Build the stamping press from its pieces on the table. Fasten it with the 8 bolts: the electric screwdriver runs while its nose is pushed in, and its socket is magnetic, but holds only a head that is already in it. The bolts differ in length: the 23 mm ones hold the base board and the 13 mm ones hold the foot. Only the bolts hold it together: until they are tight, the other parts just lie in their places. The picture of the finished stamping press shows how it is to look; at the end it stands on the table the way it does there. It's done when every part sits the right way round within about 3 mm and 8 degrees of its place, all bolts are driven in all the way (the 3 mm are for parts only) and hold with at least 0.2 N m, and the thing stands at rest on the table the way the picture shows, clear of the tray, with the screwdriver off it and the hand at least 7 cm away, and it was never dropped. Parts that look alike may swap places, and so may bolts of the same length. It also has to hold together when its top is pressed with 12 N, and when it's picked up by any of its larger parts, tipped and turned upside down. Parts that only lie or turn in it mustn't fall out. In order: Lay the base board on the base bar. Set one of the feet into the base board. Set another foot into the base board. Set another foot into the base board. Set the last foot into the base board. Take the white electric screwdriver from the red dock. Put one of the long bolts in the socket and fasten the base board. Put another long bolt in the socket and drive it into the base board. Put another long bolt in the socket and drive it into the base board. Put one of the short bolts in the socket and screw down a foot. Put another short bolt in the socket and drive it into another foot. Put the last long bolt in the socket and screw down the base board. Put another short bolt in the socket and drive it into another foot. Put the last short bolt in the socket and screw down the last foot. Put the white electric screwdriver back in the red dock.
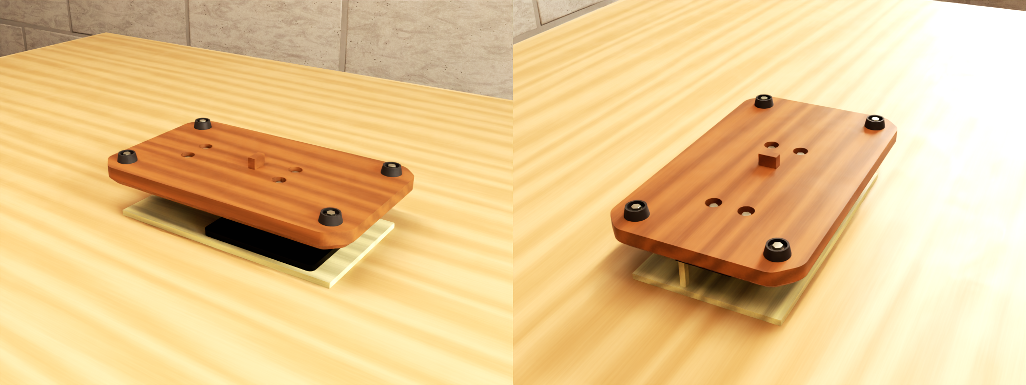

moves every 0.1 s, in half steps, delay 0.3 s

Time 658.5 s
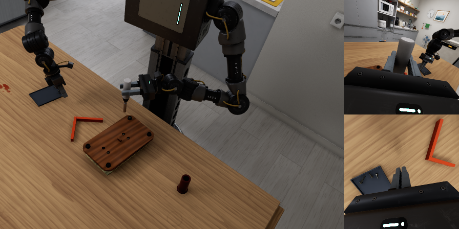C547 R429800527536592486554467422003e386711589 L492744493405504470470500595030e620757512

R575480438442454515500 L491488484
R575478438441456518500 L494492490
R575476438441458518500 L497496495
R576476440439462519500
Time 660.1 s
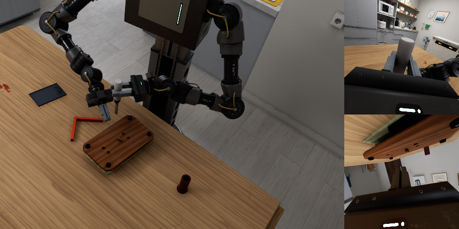C547 R484781483545538419587499549003e407739580 L485738485404504471471500596030e613754502

R500500500498500501500
hold
hold
hold
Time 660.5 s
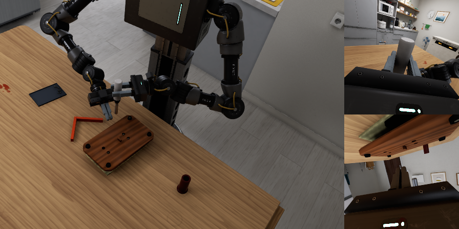C547 R485779482545537419587500549003e407740580 L485738485404504471471500596030e613754502

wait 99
R505498504503500501500
R516498512509502504500
R524498518517504509500
R525496520519506510500
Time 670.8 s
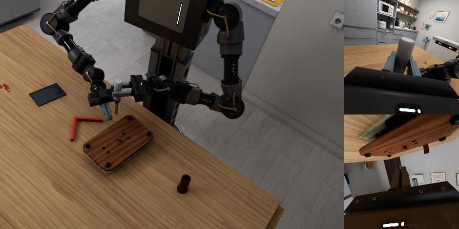C547 R485779482545537419587500549003e407740580 L485738485404504471471500596030e613754502

R521494516519506510500
R514494513519506510500
R509496508517504509500
R503496505510502506500
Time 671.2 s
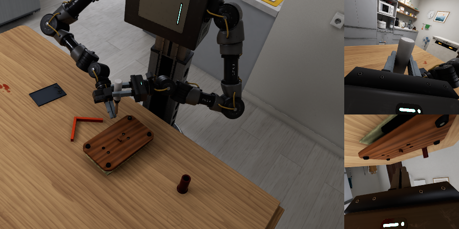C547 R489779486541547422589500546003e408740578 L485738485404504471471500596030e613754502

R501496502
R498494501
R497494499
R499496498500502500500
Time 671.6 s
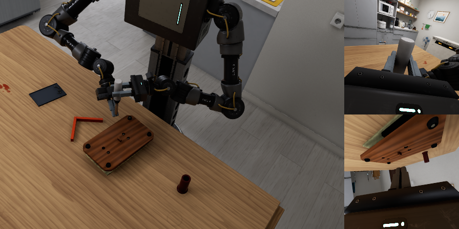C547 R491778487536556426590500544003e408738573 L485738485404504471471500596030e613754502

R501498497500504500500
R502498499500508500500
R503498501500512500500
R504498502500514500500 L499500503500500500500
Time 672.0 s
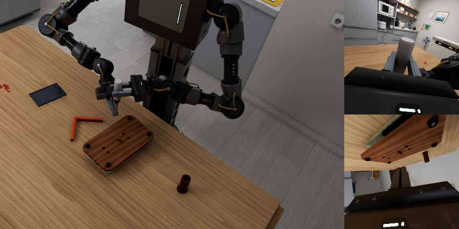C547 R491777487536556426590500543003e408737573 L485738485404504471471500596030e613754502

R502498503500516500500
R498498501497516499500
R498500501497512499500 L500498500
R498500501500500500500
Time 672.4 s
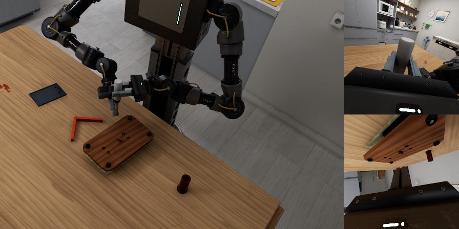C547 R491777487529557423593500536003e411740573 L485738485404505471471500596030e613754502

R498500501501492502500
R498500501501490502500
R500502500500490500500
R500500500500488500500
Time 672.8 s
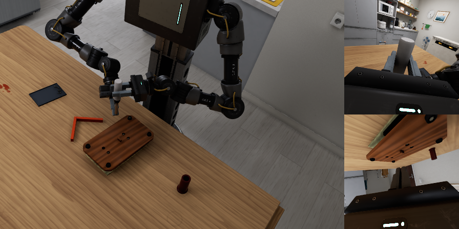C547 R491777487526556421595500531003e413744575 L485738485404504471471500596030e613754503

R501500502500486500500
hold
hold
hold
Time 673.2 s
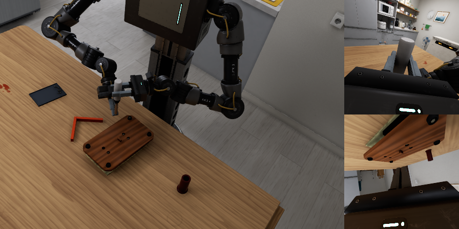C547 R491777487532556423592500538003e410740574 L485738485404504471471500596030e613754503

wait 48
R500502500502500499515
R500502500502500499513
hold
hold
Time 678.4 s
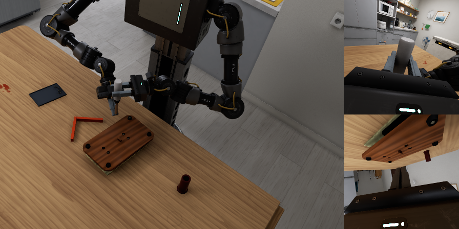C547 R491777487534556424591500541003e409739574 L485738485404504471471500596030e613754503

hold
hold
R497502506
R492506518
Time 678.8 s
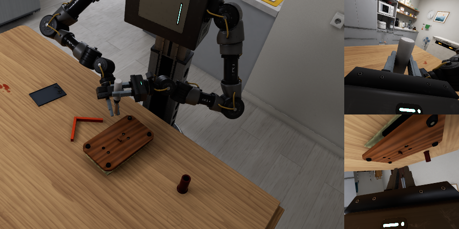C547 R491777487534556425591500541016e409739573 L485738485404504471471500596030e613754502

R478516534501498497500
R460526546503494494500
R444534551505490488500 L500502496
R439536547507488484500 L499506482500498500500
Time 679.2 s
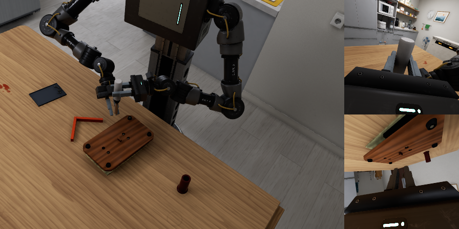C547 R490778489534557425591499541016e408739575 L485738485404504471471500596030e613754502

R443534538509486483500 L499512462500494500500
R453524527508488486500 L498518441500490500500e495492484
R471514517507492492500 L499524422500488500500
R486506508502496496500 L500528405500488500500
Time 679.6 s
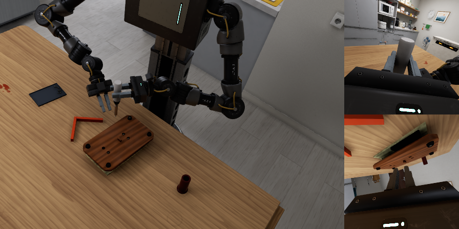C547 R479784499543556429588490546016e400734586 L485739483405504470470500595030e613754502

R497502502 L504530396500486500500
L503528390499484498500
L502528392499486498500
L501530393500486500500
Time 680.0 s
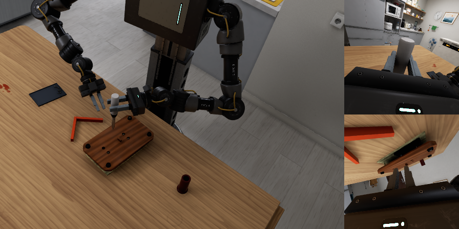C547 R474787502550556434585484550016e396729590 L485744466407504463463500593030e612752499

L502532404500488500500
L504530419500490500500
L504528442e486490483
L504528467501496497500
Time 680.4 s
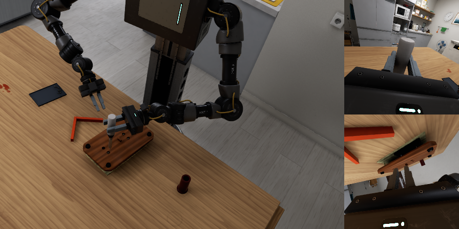C547 R474787502550556434585484550016e396729590 L485750445411504454454500589030e608750494

L503524485
L501520497
L500512500
hold
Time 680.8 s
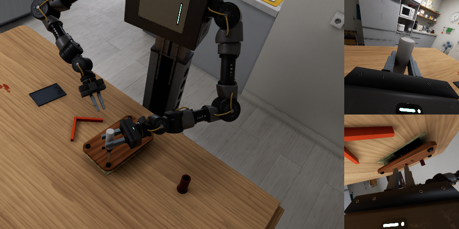C547 R474787502550556434585484550016e396729590 L485756435413505451451501587030e605748492

hold
hold
hold
hold
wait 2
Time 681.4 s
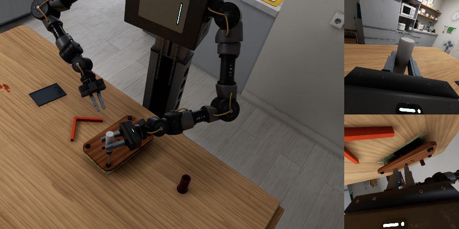C547 R474787502550556434585484550016e396729590 L485758434413505451450501587030e604749492

hold
hold
L501500502
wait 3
L500498500
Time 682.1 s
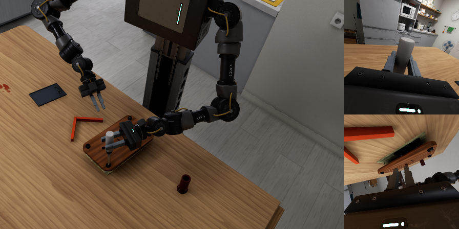C547 R474787502550556434585484550016e396729590 L485758434413505451451501587030e604749492

hold
hold
hold
hold
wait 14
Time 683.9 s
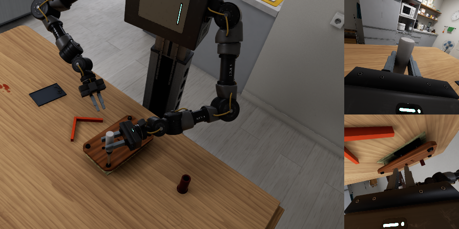C547 R474787502550556434585484550016e396729590 L485758434413505451450501587030e604749492

hold
hold
hold
hold
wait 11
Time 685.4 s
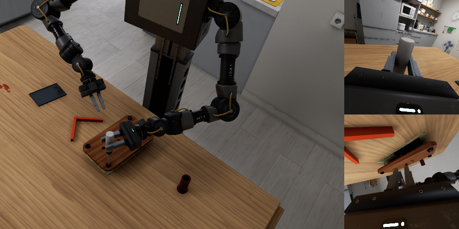C547 R474787502550556434585484550016e396729590 L485758434413505451450501587030e604749492

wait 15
L500500500
L500502500
L498504501
L499504503
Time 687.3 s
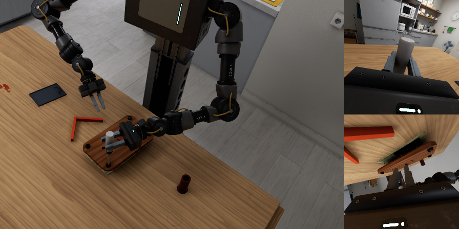C547 R474787502550556434585484550016e396729590 L485758434413505451450501587030e604749492

L501504502
L501502502
L500502500
hold
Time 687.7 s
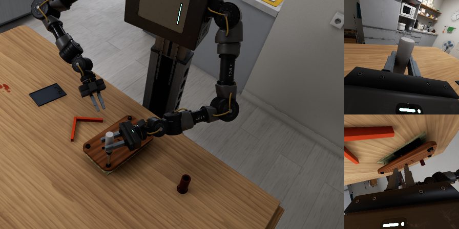C547 R474787502550556434585484550016e396729590 L485759434413505451450501587030e604749492

hold
hold
hold
hold
hold
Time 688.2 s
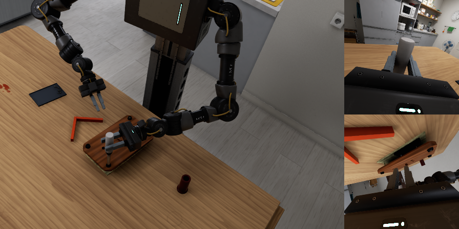C547 R474787502550556434585484550016e396729590 L485760434413505451450501587030e604750493

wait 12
L500502500
L498506501
L498508501
hold
L500502500
L501502502
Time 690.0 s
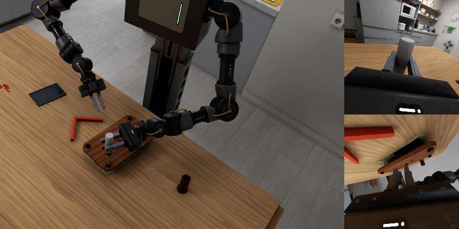C547 R474787502550556434585484550016e396729590 L485761434413505451451501587030e603750493

L501502502501500502500
hold
L500502500
hold
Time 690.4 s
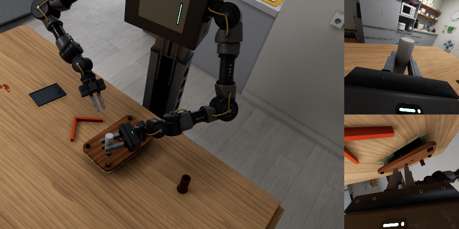C547 R474787502550556434585484550016e396729590 L485761434413505451450501587030e603750493

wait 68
R498500501 L500504500
R489504504503498494500 L501506502
R477510509506494487503 L501510502
R461518516510490481500 L501512502
R449522523512488477495 L499512503
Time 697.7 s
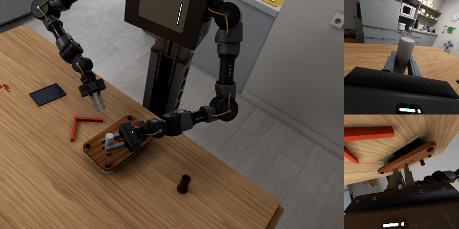C547 R474787502550556434585484550016e396729590 L485761434413505451450500587030e603750493

R437526527514486476500 L498512501
R435524531512482477500
R430526538510480481500 L500510500
R425526546509478483500 L500510500
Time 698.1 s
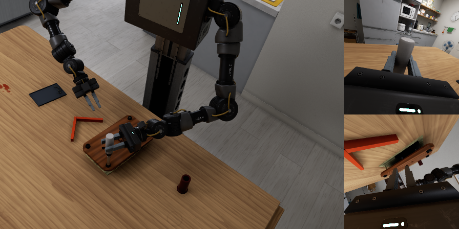C547 R467790505560553440579472554019e393725593 L485762435413504450450501587030e603750494

R418526554507474489500
R414524559504472495500 L500512500
R412520563500470504500
R414520566498470513500
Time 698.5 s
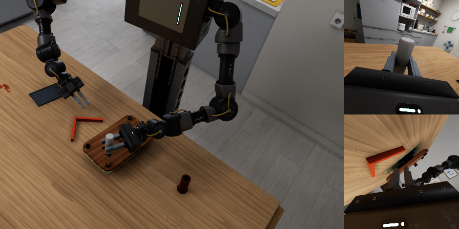C547 R453795513574548452567457560013e390721595 L485762435413504450450501587030e603750494

R415518568494468522500
R419520568491468528500 L501512502
R422520568490466538500
R423520575489466548500
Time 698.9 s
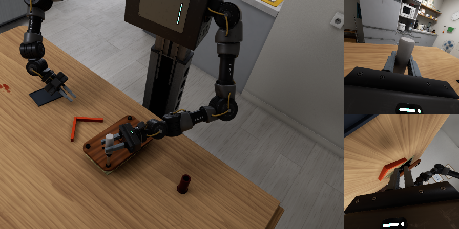C547 R436799525581549468555457572013e387715592 L485762434413504450450501587030e603750494

R426520573488464555500 L500512500
R432520570487466558500
R445520557489468553500e486456531
R462518545493476543500
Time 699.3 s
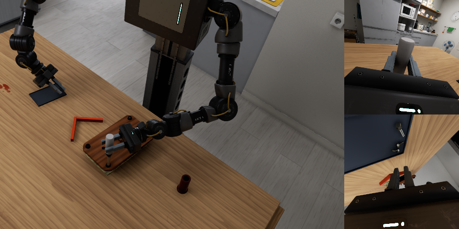C547 R420803539572566480546475585013e383706593 L485763435413504450450501587030e603751494

R478518529496482530500 L500512500
R488516516498490520500
R497510506499494510500 L500512500
L500512500
